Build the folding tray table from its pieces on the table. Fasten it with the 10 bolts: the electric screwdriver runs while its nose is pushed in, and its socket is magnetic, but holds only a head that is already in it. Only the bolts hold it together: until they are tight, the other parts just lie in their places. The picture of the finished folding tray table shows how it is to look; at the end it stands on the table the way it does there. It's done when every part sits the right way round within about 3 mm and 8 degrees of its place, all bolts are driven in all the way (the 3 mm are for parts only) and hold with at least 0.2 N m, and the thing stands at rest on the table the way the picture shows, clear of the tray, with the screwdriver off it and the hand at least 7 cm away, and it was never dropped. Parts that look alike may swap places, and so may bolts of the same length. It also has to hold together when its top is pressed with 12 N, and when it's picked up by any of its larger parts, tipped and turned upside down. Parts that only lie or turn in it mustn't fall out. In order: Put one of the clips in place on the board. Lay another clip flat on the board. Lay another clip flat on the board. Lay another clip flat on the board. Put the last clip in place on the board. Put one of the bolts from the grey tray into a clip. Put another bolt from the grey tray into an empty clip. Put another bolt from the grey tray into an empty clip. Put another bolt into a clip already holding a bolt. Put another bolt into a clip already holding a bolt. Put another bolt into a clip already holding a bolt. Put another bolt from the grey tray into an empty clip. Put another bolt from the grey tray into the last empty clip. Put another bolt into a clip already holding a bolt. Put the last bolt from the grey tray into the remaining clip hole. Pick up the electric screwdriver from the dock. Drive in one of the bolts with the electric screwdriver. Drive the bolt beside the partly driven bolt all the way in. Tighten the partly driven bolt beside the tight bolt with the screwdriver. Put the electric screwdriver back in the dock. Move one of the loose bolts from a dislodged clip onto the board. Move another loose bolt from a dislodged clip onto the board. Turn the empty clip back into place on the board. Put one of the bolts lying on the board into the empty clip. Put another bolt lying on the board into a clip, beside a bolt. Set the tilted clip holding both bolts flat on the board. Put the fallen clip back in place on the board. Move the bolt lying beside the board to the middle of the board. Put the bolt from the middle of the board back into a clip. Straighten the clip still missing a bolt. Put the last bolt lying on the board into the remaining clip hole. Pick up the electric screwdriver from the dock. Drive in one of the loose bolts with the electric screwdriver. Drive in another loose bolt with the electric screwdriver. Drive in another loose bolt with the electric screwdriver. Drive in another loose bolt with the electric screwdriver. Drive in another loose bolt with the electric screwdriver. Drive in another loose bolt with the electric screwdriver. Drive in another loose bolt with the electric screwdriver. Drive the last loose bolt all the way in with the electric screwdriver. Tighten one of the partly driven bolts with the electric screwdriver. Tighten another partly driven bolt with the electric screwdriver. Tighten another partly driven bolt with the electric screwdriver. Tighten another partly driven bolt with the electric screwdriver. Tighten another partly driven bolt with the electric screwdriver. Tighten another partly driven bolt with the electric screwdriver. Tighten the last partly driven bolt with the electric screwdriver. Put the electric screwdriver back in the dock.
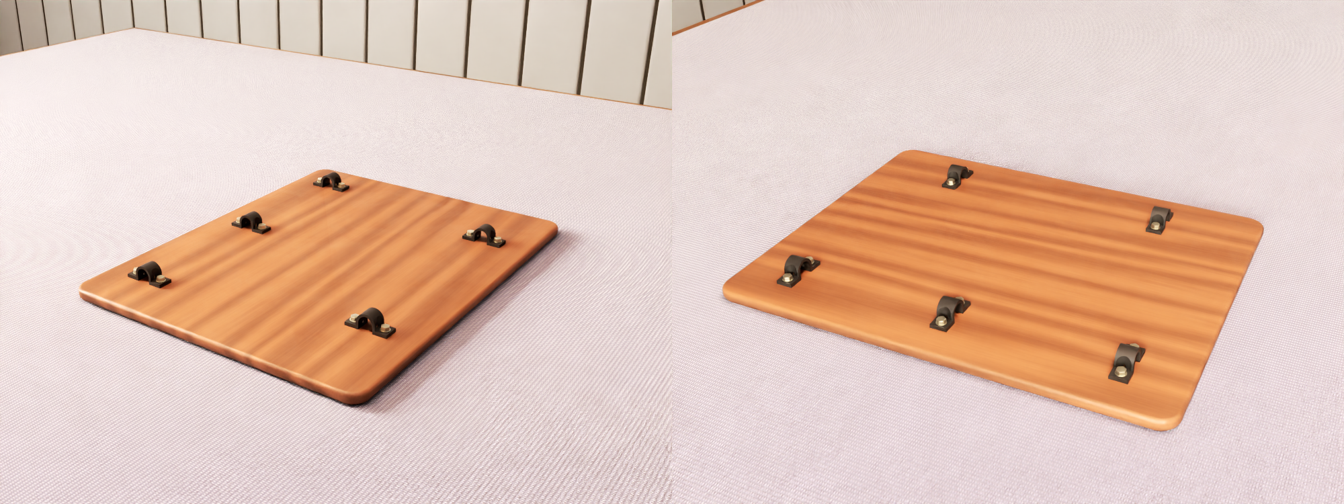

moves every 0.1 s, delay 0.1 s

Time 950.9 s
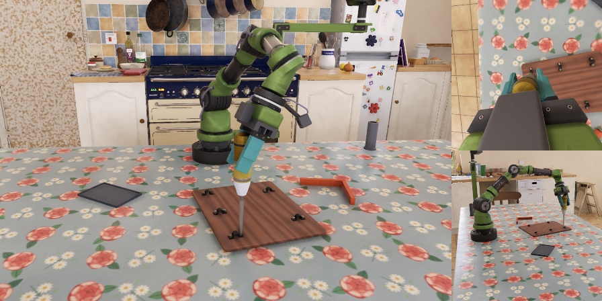C518 R503566423459590484470503595041e519507510

hold
R500500500
hold
R500501500499500501500
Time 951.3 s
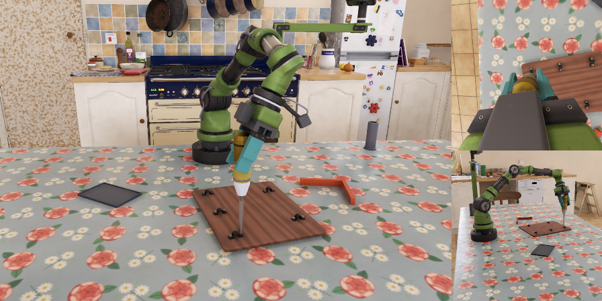C518 R503566423459590483470504595041e519507510

hold
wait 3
R499500499
R499497499
R499493499
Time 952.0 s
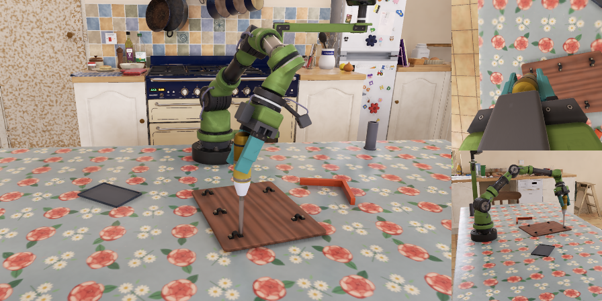C518 R503566423459589483470504595041e519507510

R500488499
R501486499
R501489498
R502493496
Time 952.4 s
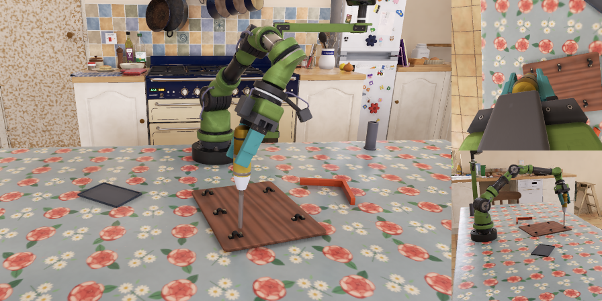C518 R503562423458589483470504595041e519507510

R502498495
R502502494
R502504495
R502505497
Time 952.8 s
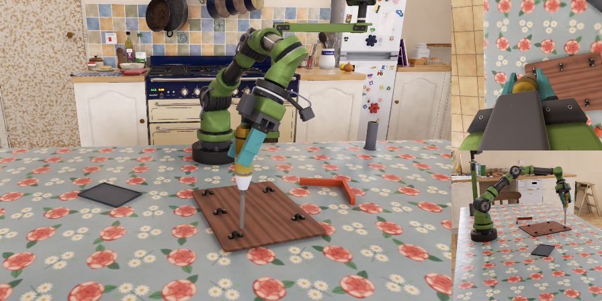C518 R504563420458589483470504595041e519510507

R501502498
hold
hold
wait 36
R501499504498500500500
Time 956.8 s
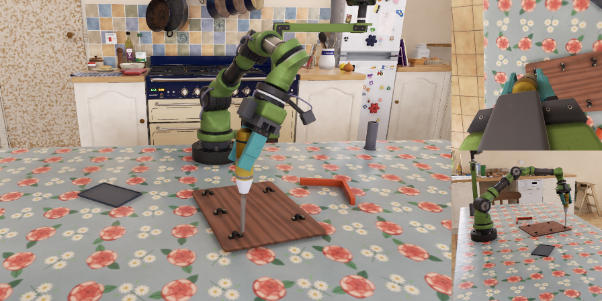C518 R504564420458589483470504595041e519510507

R503500513494500502500
R506501521490500505500
R507502524489500506500
R505503522490500505500
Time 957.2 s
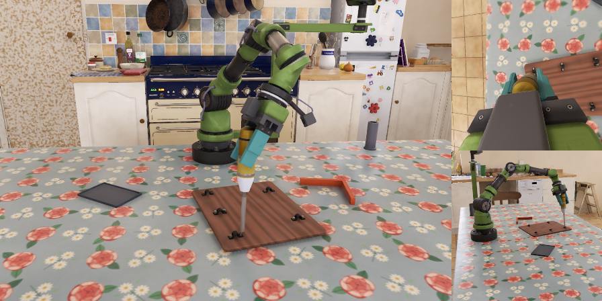C518 R506564427453584472469514594041e524501519

R503502515494500503500
R502502507497500501500
R500501502
R500502500
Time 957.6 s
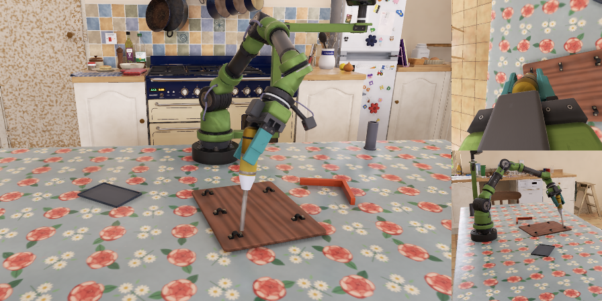C518 R507566431451580466468519593041e526498525

R500502499
R500502499
hold
R500501498501500500500
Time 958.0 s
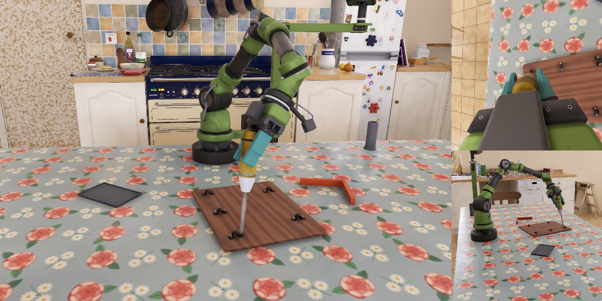C518 R507566431451580467468519593041e526498524

R498500494504500498500
R495500490507500497500
R494500487509500496500
R493501485510500495500
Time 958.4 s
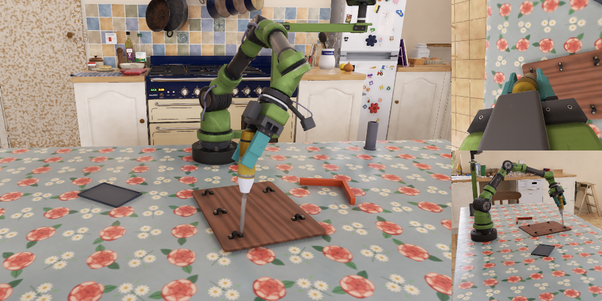C518 R506566427454585475469512594041e523502517

R492502484510500495500
R494502487508500496500
R498502495503500499500
R501501501498500501500
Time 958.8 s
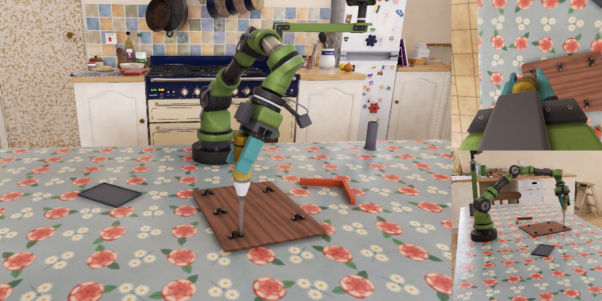C518 R503566423459590485470502595041e519508508

hold
R500500500499500500500
hold
hold
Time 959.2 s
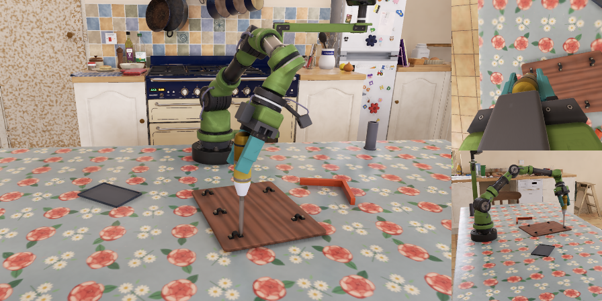C518 R504566423458589483470504595041e519507510

hold
hold
hold
R500498500
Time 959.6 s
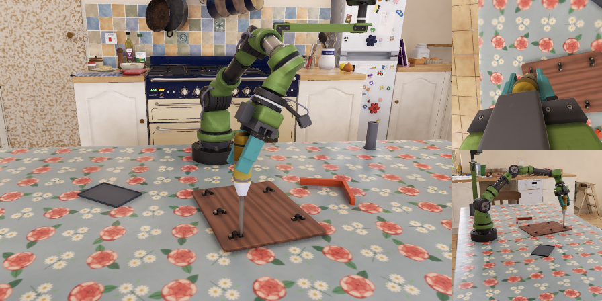C518 R504566423458589483470504595041e519507510

R500494500
R500489499
R500486499
R500488498
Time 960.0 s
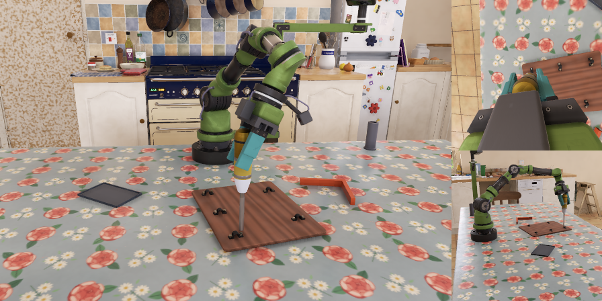C518 R504563423458589483470504595041e519507510

R501492496
R502497495
R502501494
R502504495
